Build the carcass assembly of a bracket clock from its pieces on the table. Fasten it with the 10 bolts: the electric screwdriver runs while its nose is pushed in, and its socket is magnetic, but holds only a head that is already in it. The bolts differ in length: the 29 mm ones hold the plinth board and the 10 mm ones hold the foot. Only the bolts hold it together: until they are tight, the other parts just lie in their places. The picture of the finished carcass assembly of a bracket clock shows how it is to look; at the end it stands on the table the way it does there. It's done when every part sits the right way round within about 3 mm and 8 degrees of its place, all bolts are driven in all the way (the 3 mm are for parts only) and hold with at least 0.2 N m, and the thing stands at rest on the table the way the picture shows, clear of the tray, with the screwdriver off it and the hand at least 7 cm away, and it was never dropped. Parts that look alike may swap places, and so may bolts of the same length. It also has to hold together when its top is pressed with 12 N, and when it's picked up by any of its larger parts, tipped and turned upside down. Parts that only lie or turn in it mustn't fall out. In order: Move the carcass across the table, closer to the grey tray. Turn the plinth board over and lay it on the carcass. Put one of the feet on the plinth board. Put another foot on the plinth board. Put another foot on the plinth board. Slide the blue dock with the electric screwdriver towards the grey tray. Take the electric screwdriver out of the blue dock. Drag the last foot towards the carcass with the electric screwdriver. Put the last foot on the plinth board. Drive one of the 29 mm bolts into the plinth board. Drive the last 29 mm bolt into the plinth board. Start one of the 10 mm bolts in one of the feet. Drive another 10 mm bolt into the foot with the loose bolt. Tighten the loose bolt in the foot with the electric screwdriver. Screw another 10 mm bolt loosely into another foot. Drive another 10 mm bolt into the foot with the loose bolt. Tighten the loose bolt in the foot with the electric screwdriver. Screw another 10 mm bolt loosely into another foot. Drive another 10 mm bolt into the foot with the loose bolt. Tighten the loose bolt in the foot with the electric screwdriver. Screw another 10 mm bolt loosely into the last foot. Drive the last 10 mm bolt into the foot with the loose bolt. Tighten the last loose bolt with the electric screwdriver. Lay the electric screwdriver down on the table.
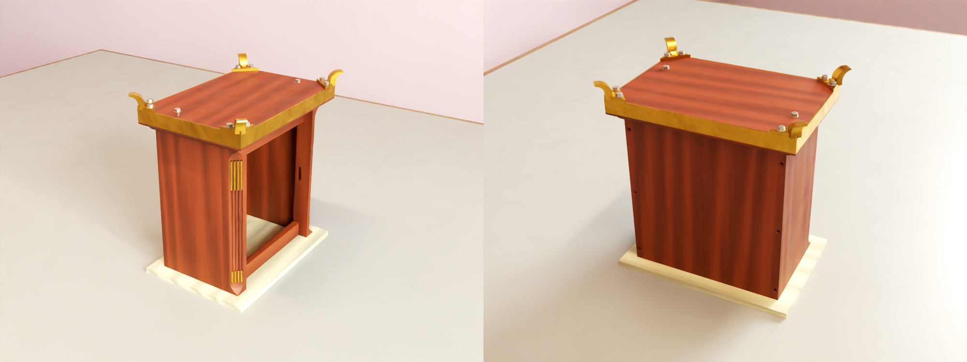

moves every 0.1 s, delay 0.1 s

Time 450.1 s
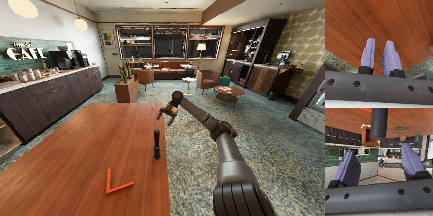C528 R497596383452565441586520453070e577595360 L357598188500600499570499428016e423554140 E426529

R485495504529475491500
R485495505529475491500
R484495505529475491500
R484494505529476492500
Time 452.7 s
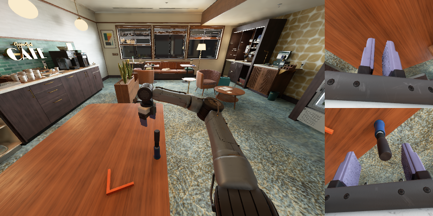C529 R478592378500600503546497589070e557564367 L357598188500600499570500428016e423553139 E426529

R503498491501470499500e506484496
R506502493500472498500e508488496
R508500494500473499500e509487496
R509501495500475499500e511488495
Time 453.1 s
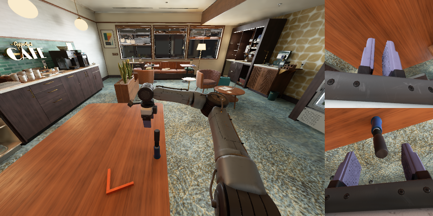C529 R480591375501600503504497600070e559558365 L357598188500600500570500428016e423554140 E426529

R511502496499477499500e512490495
R512503497499479499500e512491495
R511502497499481500500e512492495
R511503498498483500500e511494495
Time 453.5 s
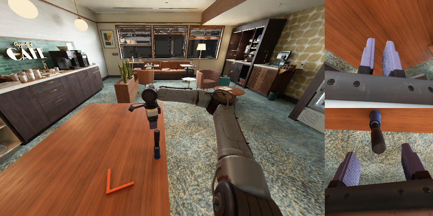C528 R485592373501600503471498596070e564554363 L357599188500600500570500428016e423554139 E426529

R510503499498485500500
R509503499499488500500e508496497
R507503498499491500500
R505501499500494500500
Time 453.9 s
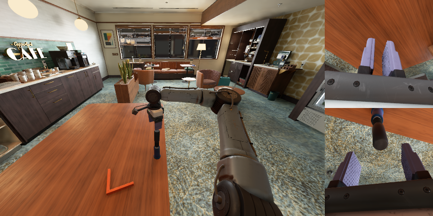C528 R489594373500600500452500588070e569552361 L357599188500600500570500428016e423554140 E426529

R502501500500497500500
R501500500
hold
hold
hold
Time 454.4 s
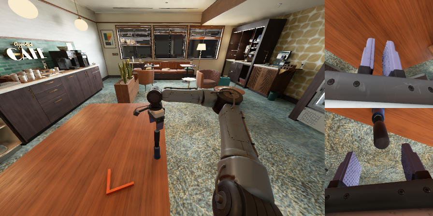C528 R490594373500600500449500586070e570552361 L357599188500600500570500428016e423554139 E426529

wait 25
R500502500
R500509500
R500516500
R500518500
R500515500
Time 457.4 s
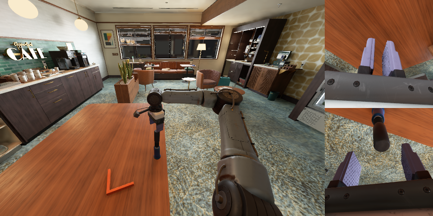C528 R490598373500600500449500586070e570552361 L357599188500600500570500428016e423554139 E426529

R499508500
hold
R500500500
hold
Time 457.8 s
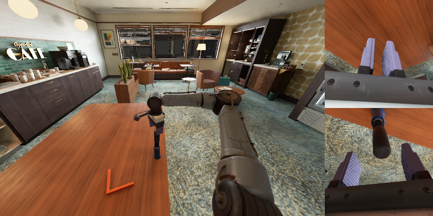C528 R490602373500600500449500586070e570554361 L357599188500600500570500428016e423554139 E426529

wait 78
R501502501499500500486
R502506504495500502500
R503510507493500504476
R502513506494500503500
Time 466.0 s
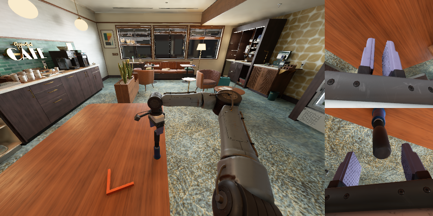C528 R490603373499600497449502586070e571554361 L357599188500600500570500428016e423554140 E426529

R501514502497500501500
R500514499
R500512498
R500509499
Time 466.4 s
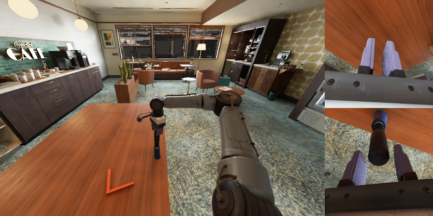C528 R491608375496600492449505586046e572555361 L357599188500600500570500428016e423554139 E426529

R500506500
R500504500
hold
hold
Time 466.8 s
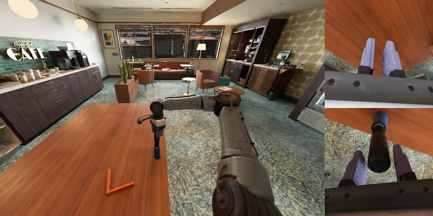C528 R491612374496600492449505586046e571555361 L357599188500600500570500428016e423554139 E426529

R500499500500500500460
R500499500500500500460
R500500500500500500460
hold
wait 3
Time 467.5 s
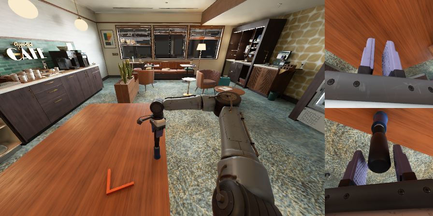C528 R491612374496600492449505586046e571555361 L357599188500600500570500428016e423554139 E426529

R500500500500500500460
R500500500500500500465
hold
hold
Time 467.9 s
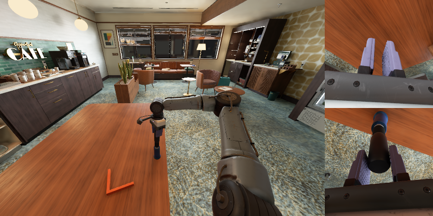C528 R491612374496600492449505586034e571555361 L357599188500600500570500428016e423554139 E426529

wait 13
R500497501
R501492501
R501484502
R501475503
R501470503
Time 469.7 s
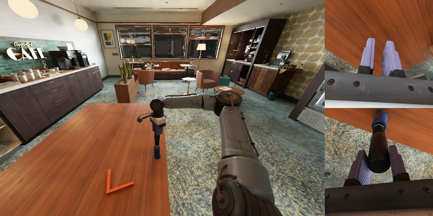C529 R491607375497600492449505586034e572555361 L357599188500600499570499428016e423554140 E426529

R501468503
R501467503
R500466503
R501468503
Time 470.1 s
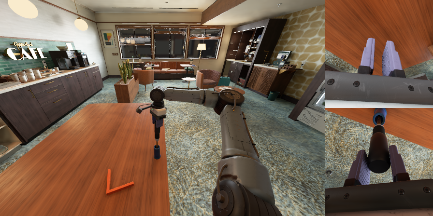C529 R492594376497600492449505586034e572553361 L357599188500600499570499428016e423554140 E426529

R501472503e498492498
R501480502
R501490502
hold
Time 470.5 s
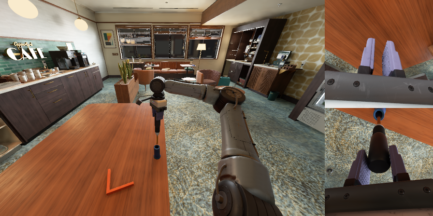C528 R492584377497600492449505586034e571550360 L357599188500600499570499428016e423554140 E426529

R500499500
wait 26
B502500500
B510503500
B521507500
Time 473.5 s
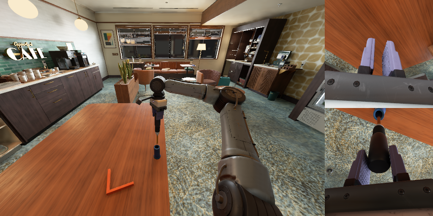C529 R492583377497600492449505586034e571550360 L357599188500600499570499428016e423554140 E426529

R496499499499500501500 B534510500
B545513500
B553517500
B558519500
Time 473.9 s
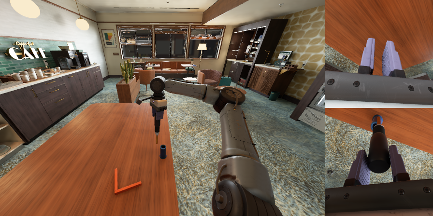C529 R492584377496600491449506586034e571550360 L357599188500600500570500428016e422554139 E426529

B562519501
B564519501
B562519500
B558518500
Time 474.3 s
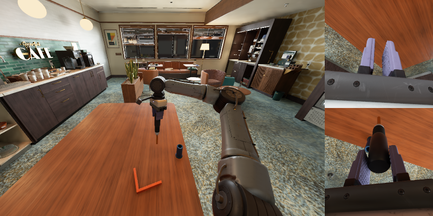C529 R492584377496600491449506586034e571550360 L357599188500600499570499428016e423554140 E426529

B552516500
B544513500
B534510500
B522507500
